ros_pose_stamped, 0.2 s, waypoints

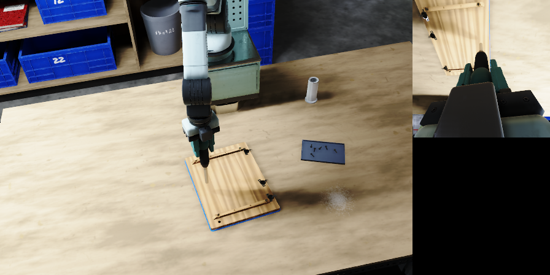R 457 -149 213, -1 1 -100, 23 -97 -1, 36. Camera 1352 -247 1173, -70 9 -71, 18 98 -6
pose: {position: {x: 0.4570, y: -0.1493, z: 0.2132}, orientation: {x: -0.993, y: -0.114, z: 0.002, w: 0.003}}
gripper: {position: 0.0357}

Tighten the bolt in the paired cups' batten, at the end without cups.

pose: {position: {x: 0.5044, y: -0.1407, z: 0.2102}, orientation: {x: -1.000, y: 0.008, z: -0.002, w: 0.001}}
gripper: {position: 0.0000}
